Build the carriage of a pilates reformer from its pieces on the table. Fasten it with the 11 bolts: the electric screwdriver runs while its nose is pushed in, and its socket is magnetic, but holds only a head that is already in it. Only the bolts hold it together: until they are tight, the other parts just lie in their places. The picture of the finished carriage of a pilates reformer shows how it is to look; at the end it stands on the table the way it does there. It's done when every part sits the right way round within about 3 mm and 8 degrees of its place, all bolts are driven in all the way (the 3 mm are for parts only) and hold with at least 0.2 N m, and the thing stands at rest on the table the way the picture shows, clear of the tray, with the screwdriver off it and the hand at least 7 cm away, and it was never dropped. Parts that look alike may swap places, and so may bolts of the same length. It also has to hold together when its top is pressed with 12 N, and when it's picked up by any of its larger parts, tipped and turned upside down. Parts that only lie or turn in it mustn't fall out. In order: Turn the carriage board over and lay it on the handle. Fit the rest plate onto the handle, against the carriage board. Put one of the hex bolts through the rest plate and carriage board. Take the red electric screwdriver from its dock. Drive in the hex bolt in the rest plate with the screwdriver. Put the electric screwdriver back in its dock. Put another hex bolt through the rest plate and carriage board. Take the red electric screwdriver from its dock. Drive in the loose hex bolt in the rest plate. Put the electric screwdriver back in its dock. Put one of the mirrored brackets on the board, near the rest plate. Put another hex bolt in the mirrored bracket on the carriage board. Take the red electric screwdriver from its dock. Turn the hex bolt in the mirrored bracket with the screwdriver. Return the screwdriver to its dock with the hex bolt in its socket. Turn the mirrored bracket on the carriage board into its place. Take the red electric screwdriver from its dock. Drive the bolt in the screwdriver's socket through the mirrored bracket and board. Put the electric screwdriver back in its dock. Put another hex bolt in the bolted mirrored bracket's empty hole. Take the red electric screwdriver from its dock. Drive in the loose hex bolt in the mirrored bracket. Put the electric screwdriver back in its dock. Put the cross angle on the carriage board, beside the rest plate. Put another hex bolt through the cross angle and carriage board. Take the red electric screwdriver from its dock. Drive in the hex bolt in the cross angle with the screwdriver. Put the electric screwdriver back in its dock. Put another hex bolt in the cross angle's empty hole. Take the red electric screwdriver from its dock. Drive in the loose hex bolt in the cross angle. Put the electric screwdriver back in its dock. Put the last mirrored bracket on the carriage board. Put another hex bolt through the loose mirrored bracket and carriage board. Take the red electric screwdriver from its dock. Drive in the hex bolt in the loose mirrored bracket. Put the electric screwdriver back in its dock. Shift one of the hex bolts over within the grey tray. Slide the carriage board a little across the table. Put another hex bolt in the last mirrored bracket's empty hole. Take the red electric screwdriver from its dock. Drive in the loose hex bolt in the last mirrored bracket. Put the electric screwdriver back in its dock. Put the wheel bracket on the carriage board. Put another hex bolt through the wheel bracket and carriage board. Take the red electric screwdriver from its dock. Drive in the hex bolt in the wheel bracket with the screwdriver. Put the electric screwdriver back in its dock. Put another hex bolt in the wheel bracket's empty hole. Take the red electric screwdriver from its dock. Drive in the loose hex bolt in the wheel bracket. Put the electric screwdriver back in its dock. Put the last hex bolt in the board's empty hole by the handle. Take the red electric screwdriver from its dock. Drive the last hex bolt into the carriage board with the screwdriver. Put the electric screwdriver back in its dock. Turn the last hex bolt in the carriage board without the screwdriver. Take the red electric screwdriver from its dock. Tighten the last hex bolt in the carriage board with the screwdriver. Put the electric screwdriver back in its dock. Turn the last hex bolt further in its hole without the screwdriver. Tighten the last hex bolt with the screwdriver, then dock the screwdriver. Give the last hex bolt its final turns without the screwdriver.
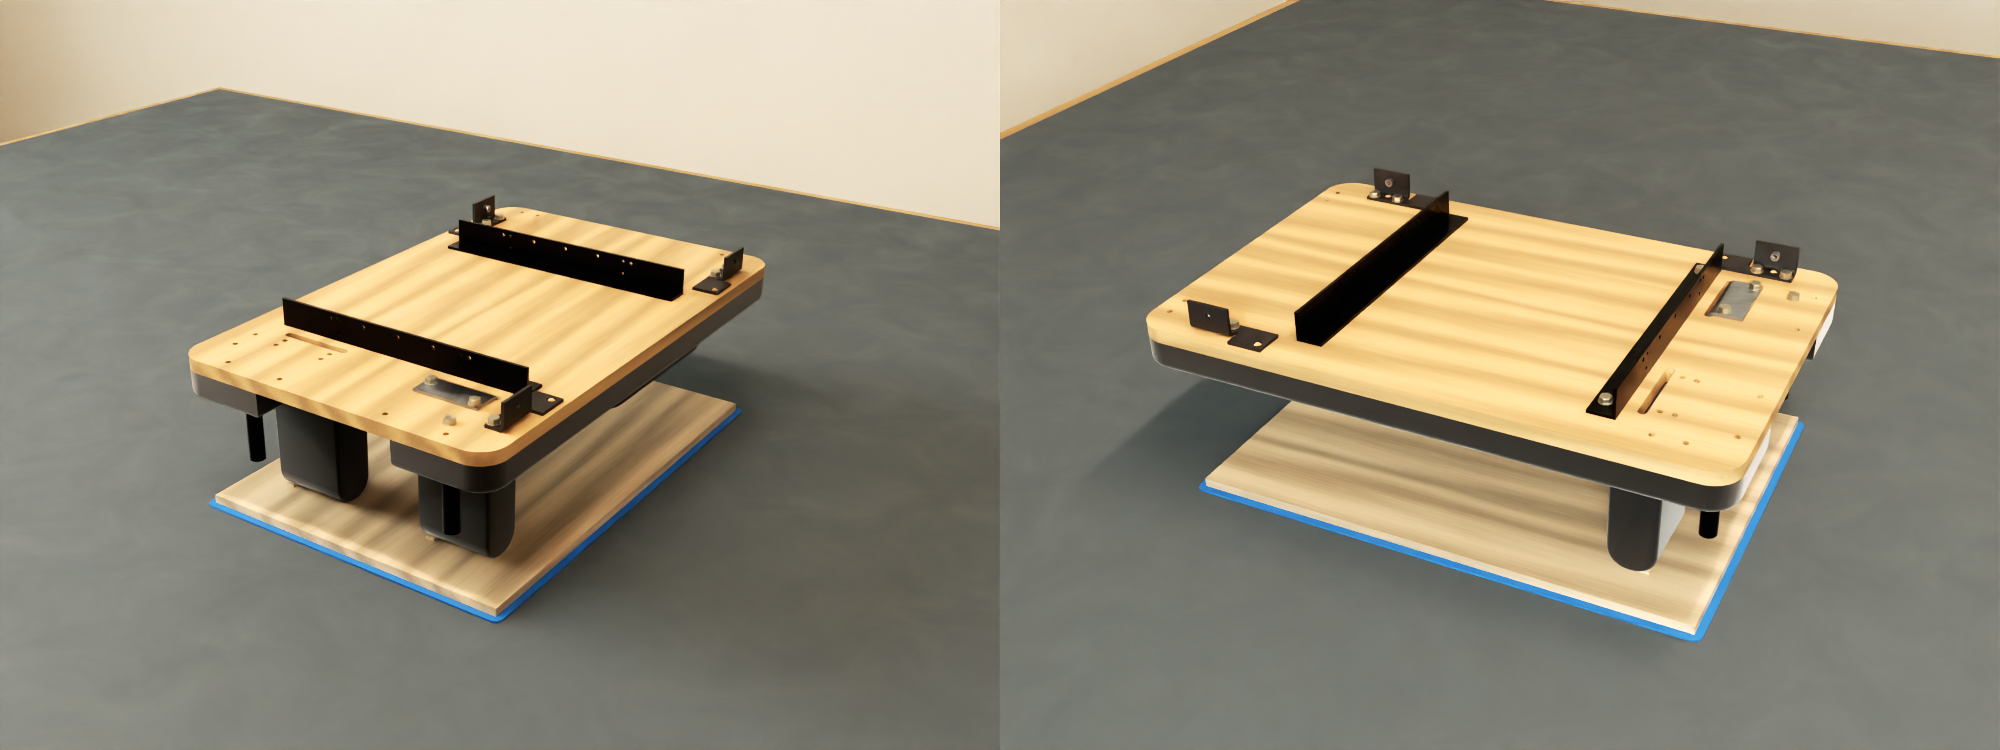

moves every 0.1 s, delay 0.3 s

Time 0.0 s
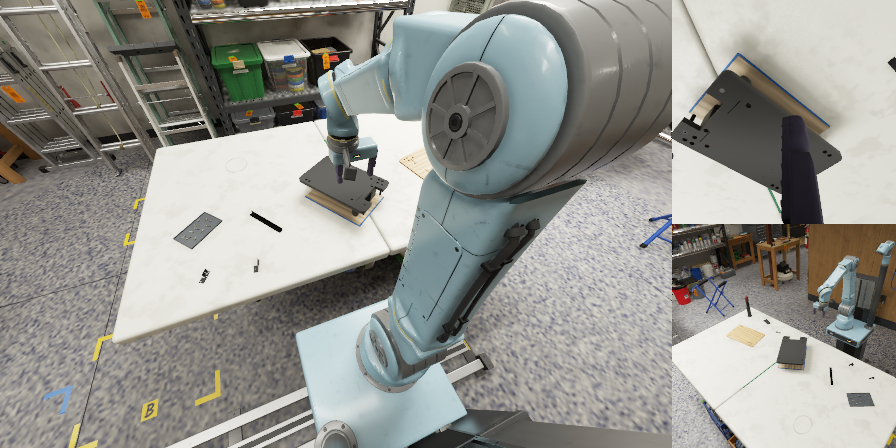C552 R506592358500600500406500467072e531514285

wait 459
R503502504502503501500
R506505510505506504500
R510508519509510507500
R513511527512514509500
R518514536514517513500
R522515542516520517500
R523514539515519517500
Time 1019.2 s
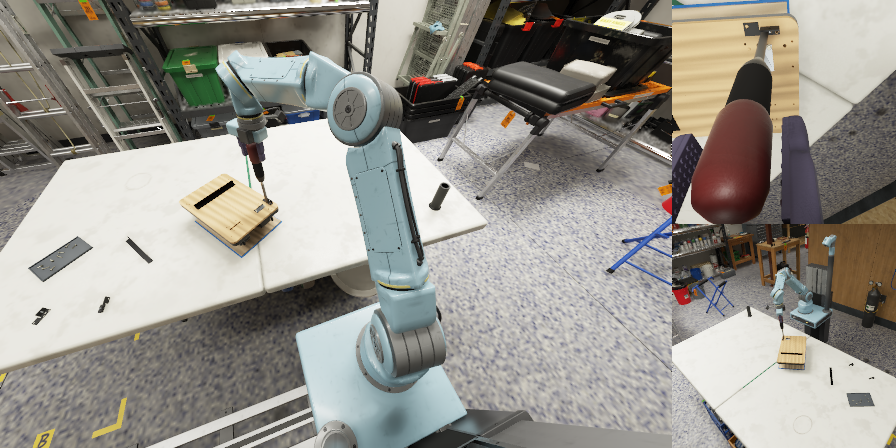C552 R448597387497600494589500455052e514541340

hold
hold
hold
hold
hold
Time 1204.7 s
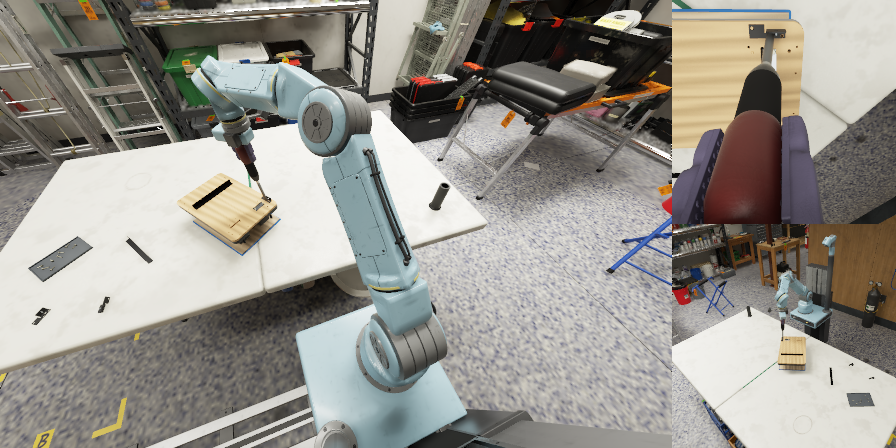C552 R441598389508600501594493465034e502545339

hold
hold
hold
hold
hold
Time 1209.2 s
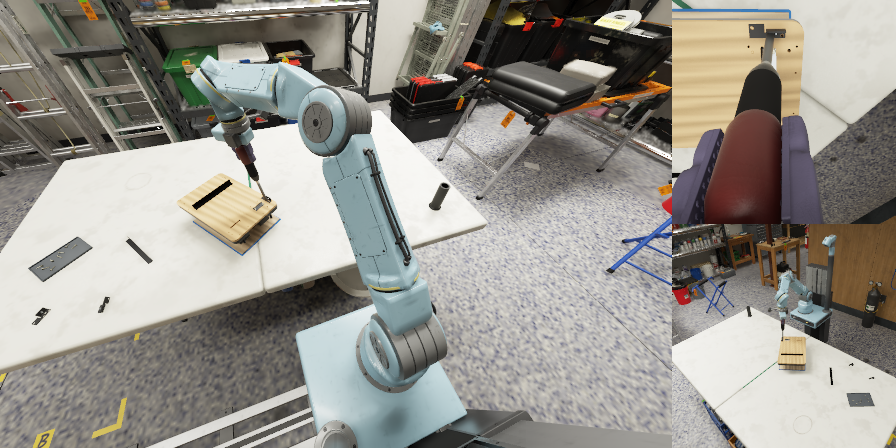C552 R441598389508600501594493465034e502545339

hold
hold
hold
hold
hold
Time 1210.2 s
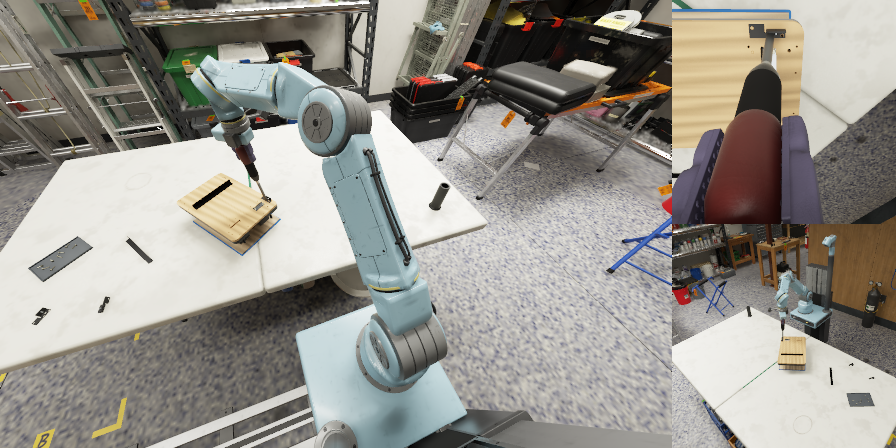C552 R441598389508600501594493465034e502545339

hold
hold
hold
hold
hold
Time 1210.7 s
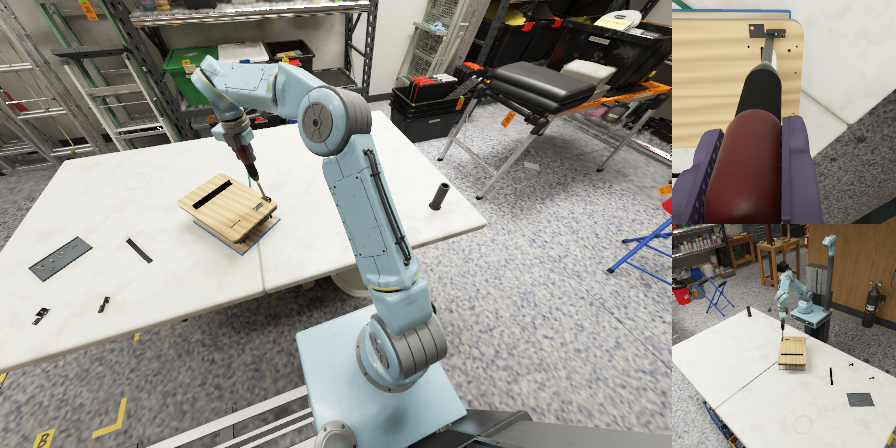C552 R441598389508600501594493465034e502545339

R499499500
R499498500
hold
hold
hold
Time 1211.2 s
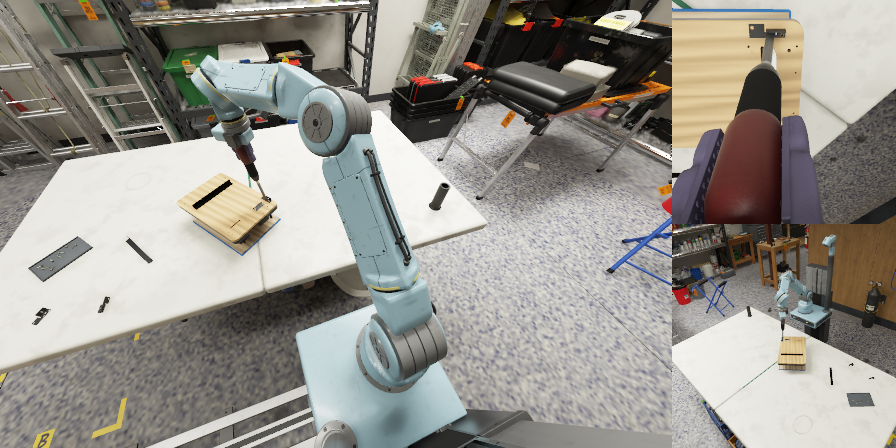C552 R441598389508600501594493465034e502545339

hold
hold
hold
hold
hold
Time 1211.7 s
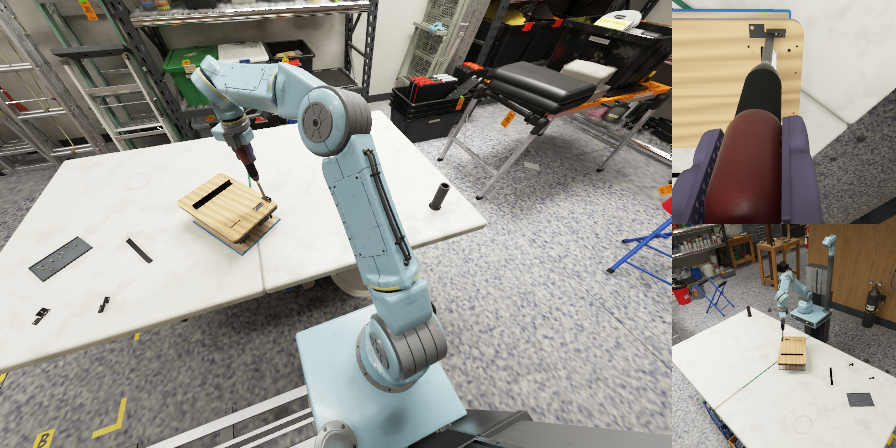C552 R441598389508600501594493465034e502545339

hold
hold
hold
hold
hold
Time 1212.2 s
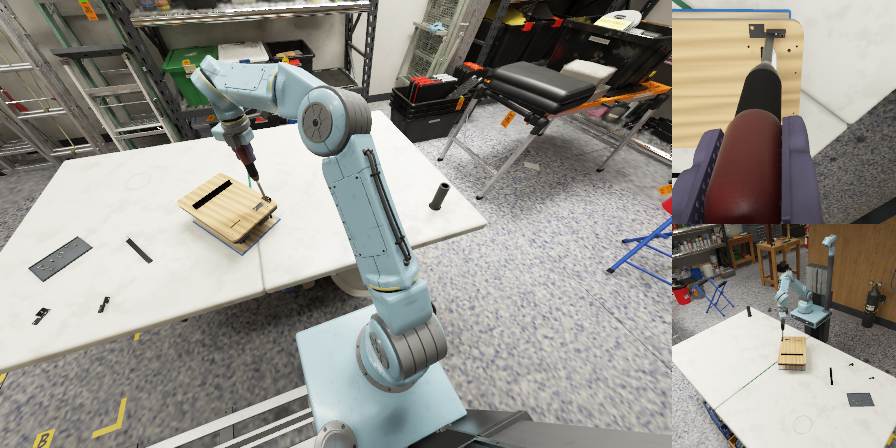C552 R441598389508600501594493465034e502545339

hold
hold
hold
hold
hold
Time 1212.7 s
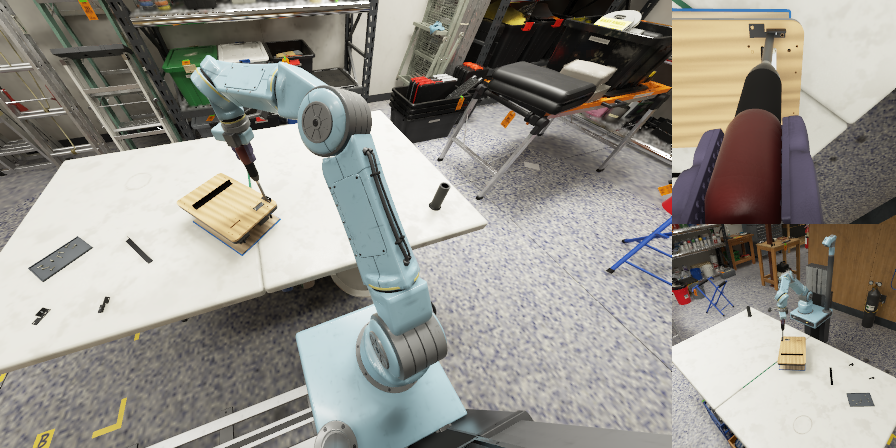C552 R441598389508600501594493465034e502545339

hold
hold
hold
hold
hold
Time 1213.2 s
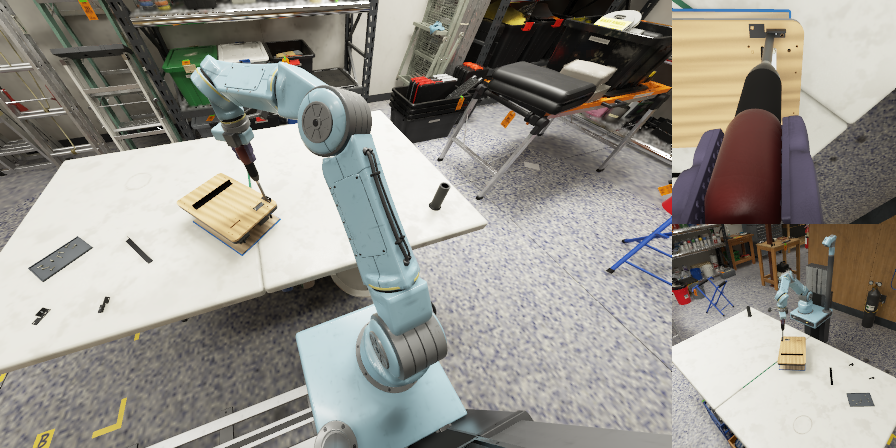C552 R441598389508600501594493465034e502545339

hold
hold
hold
hold
hold
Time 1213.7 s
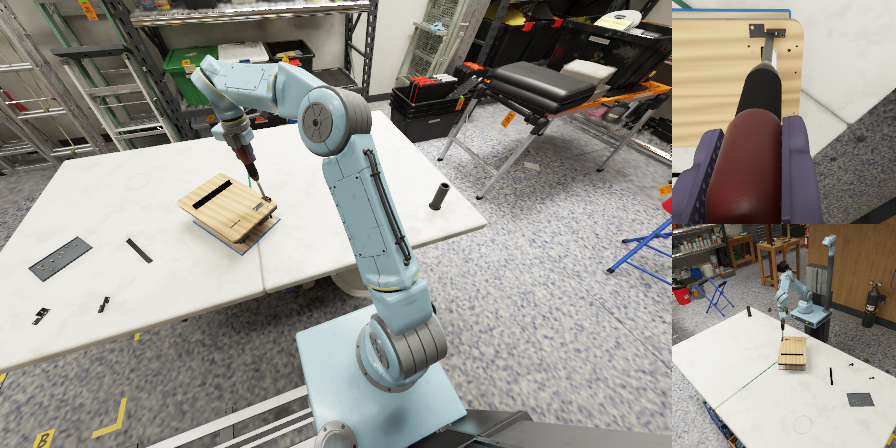C552 R441598389508600501594493465034e502545339

hold
hold
hold
hold
hold
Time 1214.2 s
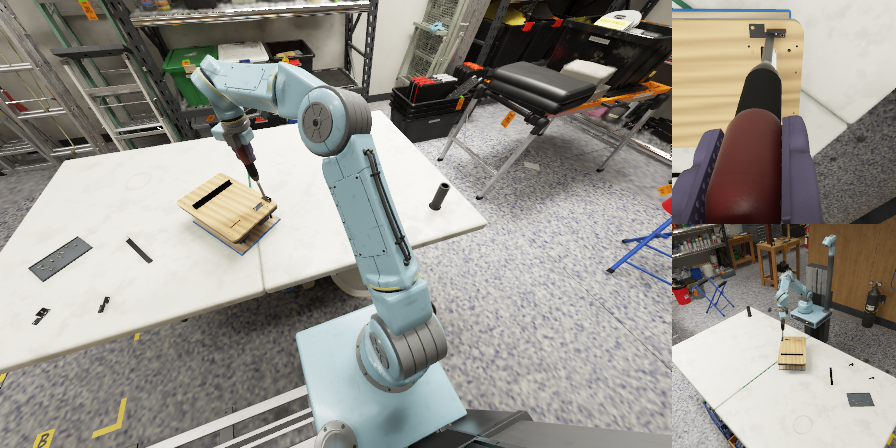C552 R441598389508600501594493465034e502545339

hold
hold
hold
hold
hold
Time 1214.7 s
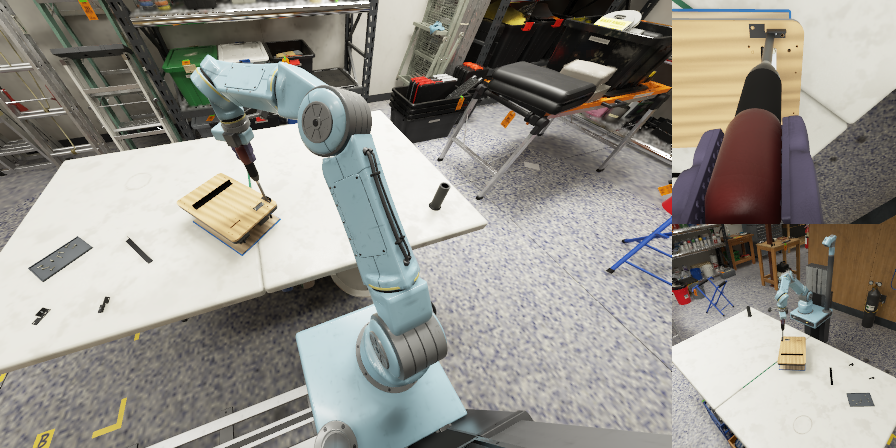C552 R441598389508600501594493465034e502545339

hold
hold
hold
hold
hold
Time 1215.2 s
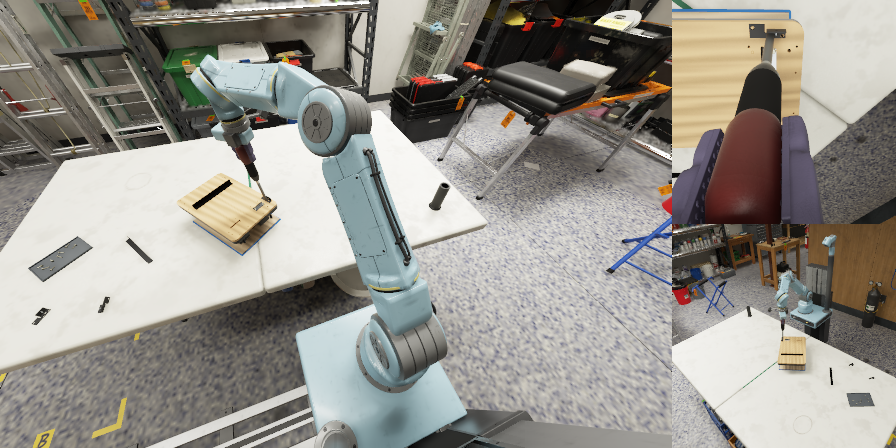C552 R441598389508600501594493465034e502545339

hold
hold
hold
hold
hold
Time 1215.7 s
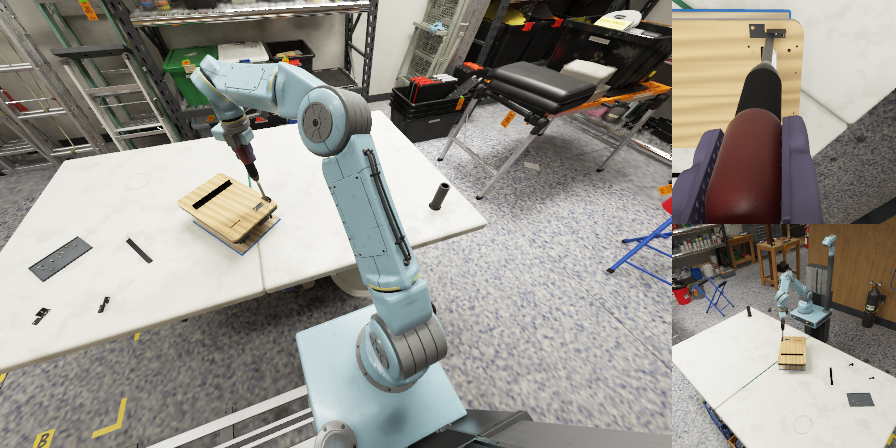C552 R441598389508600501594493465034e502545339

hold
hold
hold
hold
hold
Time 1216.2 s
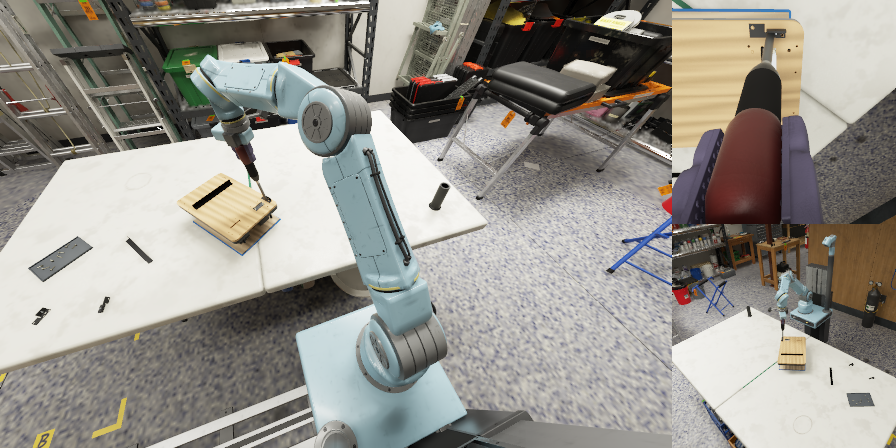C552 R441598389508600501594493465034e502545339

hold
hold
hold
hold
hold
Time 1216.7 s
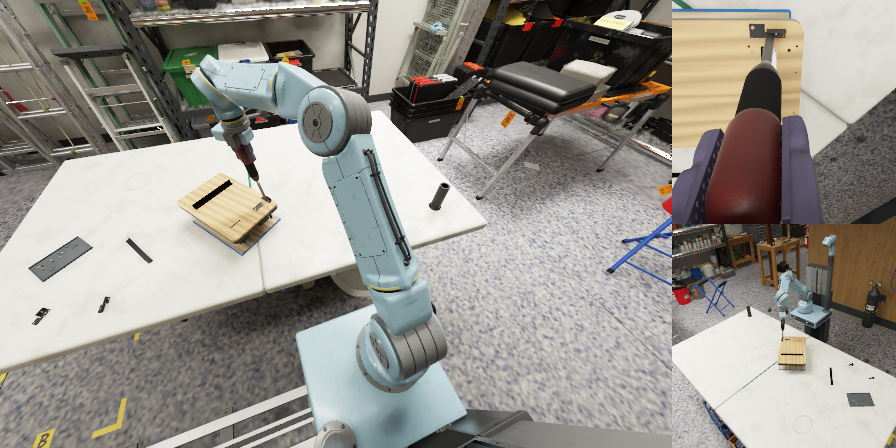C552 R441598389508600501594493465034e502545339

hold
R499498499
hold
hold
R499498500
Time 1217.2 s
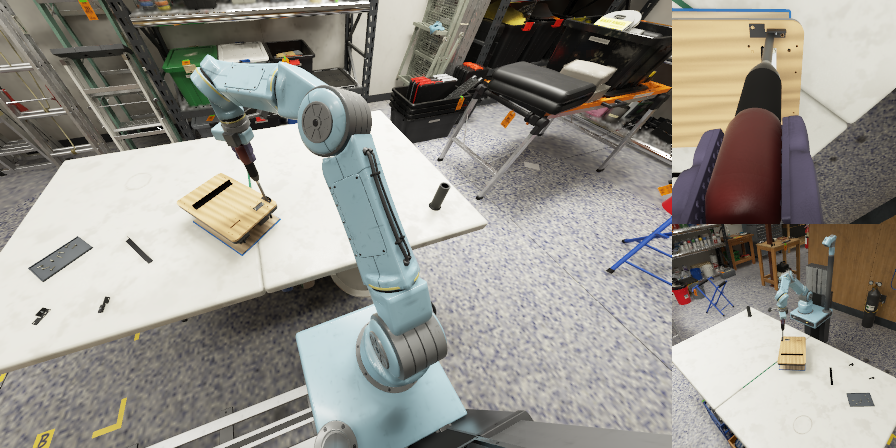C552 R441598389508600501594493465034e502545339

hold
hold
hold
hold
hold
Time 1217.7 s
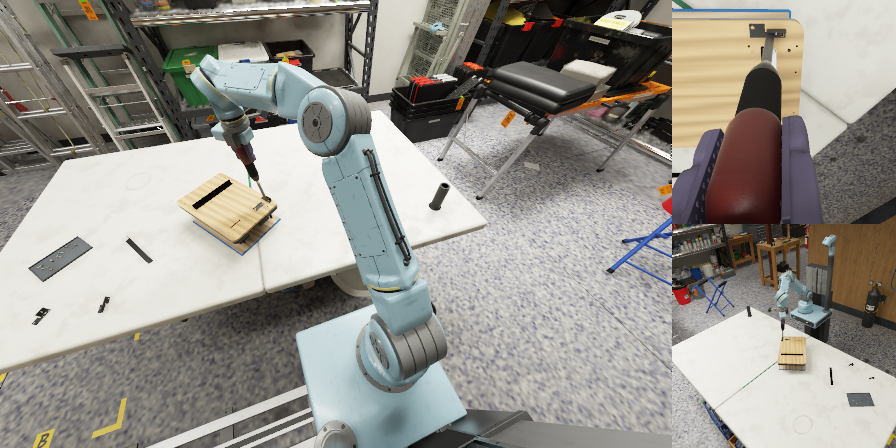C552 R441598389508600501594493465034e502545339

hold
hold
hold
hold
hold
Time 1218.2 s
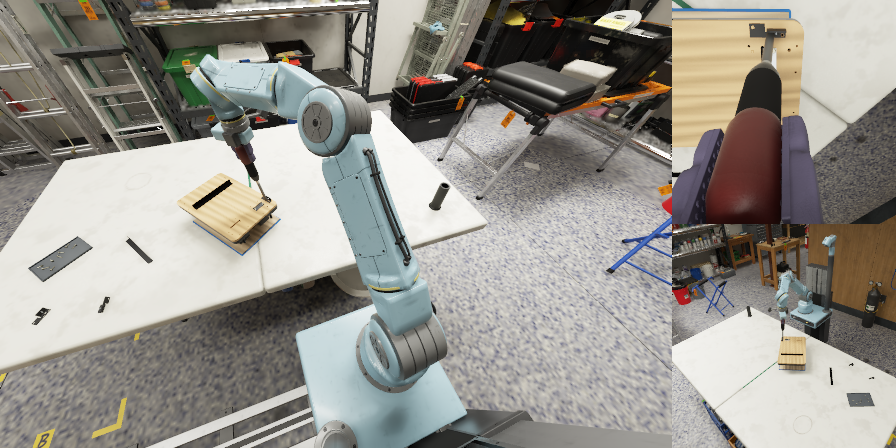C552 R441598389508600501594493465034e502545339

hold
hold
hold
hold
hold
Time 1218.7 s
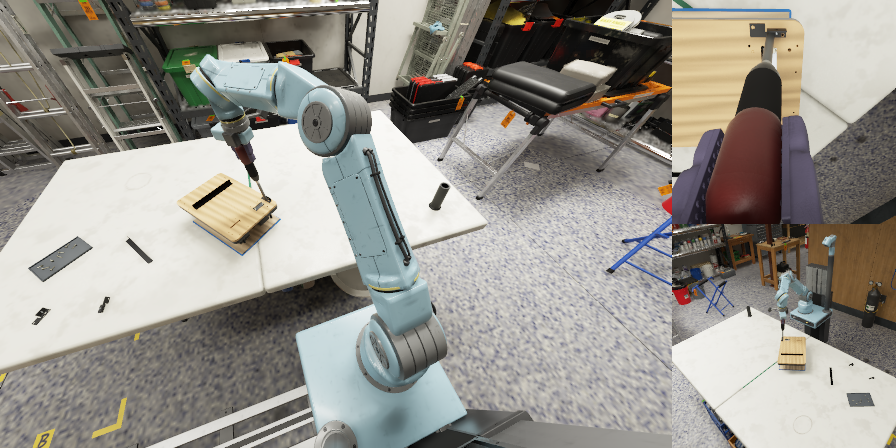C552 R441598389508600501594493465034e502545339

hold
hold
hold
hold
hold
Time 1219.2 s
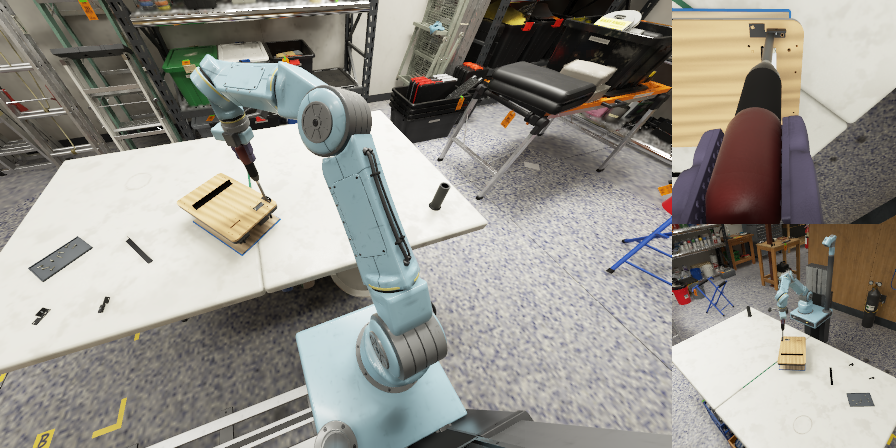C552 R441598389508600501594493465034e502545339

hold
hold
hold
hold
hold
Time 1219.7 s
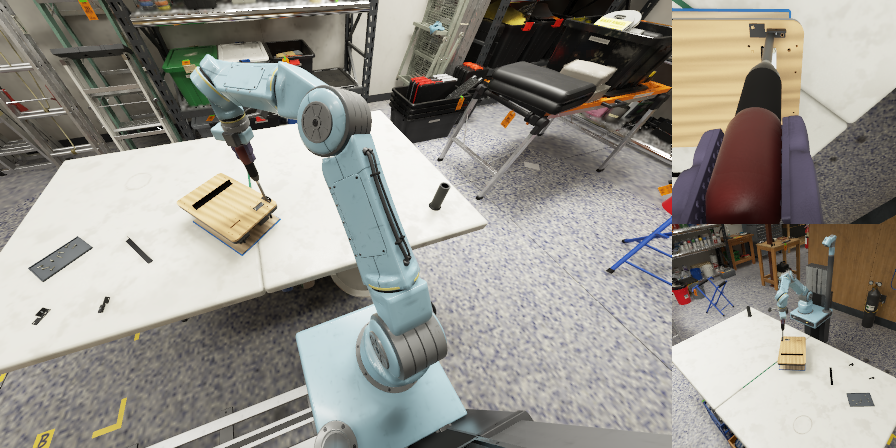C552 R441598389508600501594493465034e502545339

hold
hold
hold
hold
hold
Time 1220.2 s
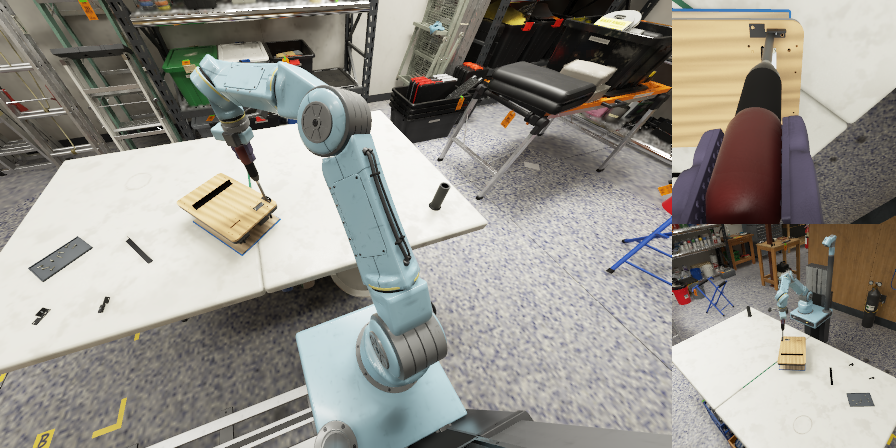C552 R441598389508600502594493465034e502545339

hold
hold
hold
hold
hold
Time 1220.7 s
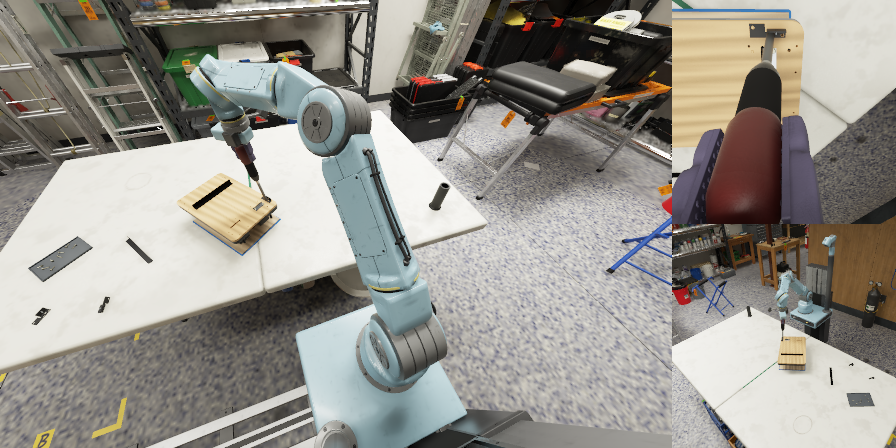C552 R441598389508600502594493465034e501545339

hold
hold
hold
hold
hold
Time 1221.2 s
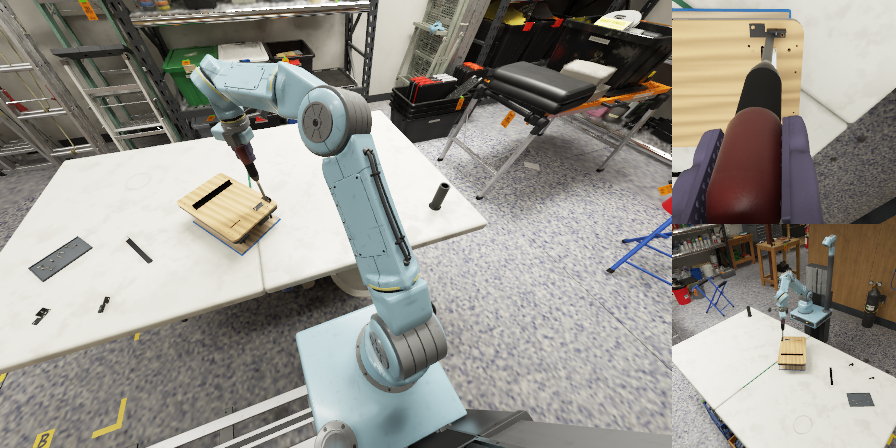C552 R441598389508600501594493465034e502545339

hold
hold
hold
hold
hold
